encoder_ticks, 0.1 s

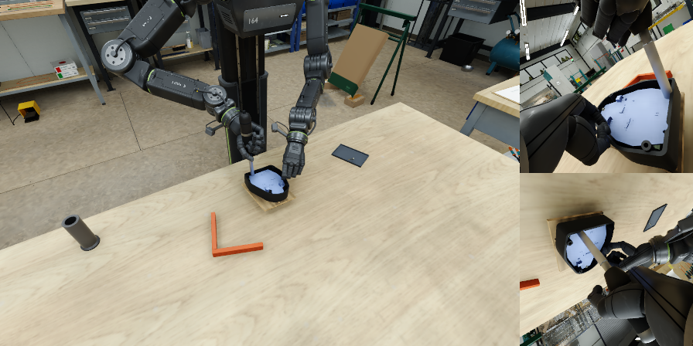R joints -2 61 -37 122 -21 -30 -36, 480 -259 174, 94 -31 -14, 21 85 -48, 0, tips 37 48 88, 17 33 62, 4 34 60, -9 38 51, -18 35 47. L joints 23 -5 -51 68 8 -27 17, 502 -172 57, 19 -34 -92, -75 56 -36, 0, tips 12 -44 85, 17 -41 89, 6 -38 54, -8 -35 48, -18 -35 44. Torso joints 806. Base. Camera 947 -495 617, -63 34 -70, 49 87 -1
2024,2739,1629,3434,1813,1702,1643,0,37,48,88,17,33,62,4,34,60,-9,38,51,-18,35,47,2304,1996,1473,2821,2144,1736,2239,0,12,-44,85,17,-41,89,6,-38,54,-8,-35,48,-18,-35,44,806,0,0,2048

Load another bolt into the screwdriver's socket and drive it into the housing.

2007,2750,1658,3441,1818,1740,1683,0,29,61,82,18,36,43,6,38,41,-5,22,43,-15,24,43,2306,1995,1469,2791,2149,1756,2236,0,15,-43,87,17,-36,88,6,-38,54,-8,-35,48,-18,-34,44,806,0,0,2048
